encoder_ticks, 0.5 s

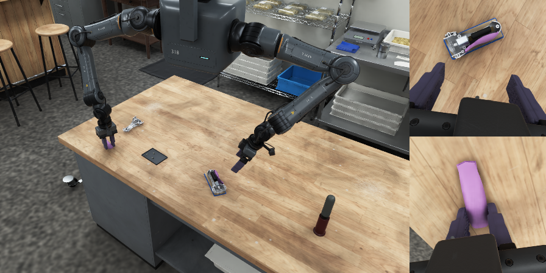R joints 28 75 -93 102 -27 -24 -140, 196 -430 14, 0 0 -100, -89 46 0, 30. L joints -36 84 -26 130 -24 -14 22, 171 268 146, 7 -46 -89, -99 -15 0, 94. Torso joints 560. Base. Camera 1221 581 1077, -73 -33 -59, -42 91 2
2363,2898,988,3210,1738,1772,459,30,1643,3004,1748,3524,1774,1893,2301,94,560,0,0,2048

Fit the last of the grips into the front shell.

2377,2951,1003,3281,1704,1761,477,26,1582,3110,1717,3482,2014,2096,2370,54,560,0,0,2048
